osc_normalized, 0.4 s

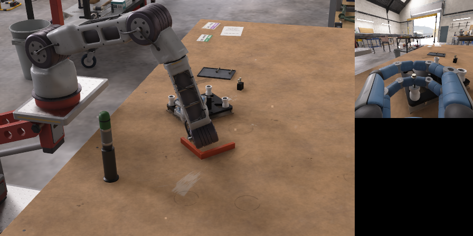R 744 116 94, -47 88 0, 88 47 0, 0, tips 18 -6 129, 18 6 129, -18 7 129, -18 -6 129. Base. Camera 1272 -1524 928, -29 84 -46, 95 31 -4

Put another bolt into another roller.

[0.006, -0.009, -0.010, 0.000, 0.000, 0.000, 0.92, 0.000, -0.046, 0.015, 0.000, 0.055, 0.022, 0.000, 0.051, 0.020, 0.000, -0.058, 0.020, 0.000, 0.000, 0.000]
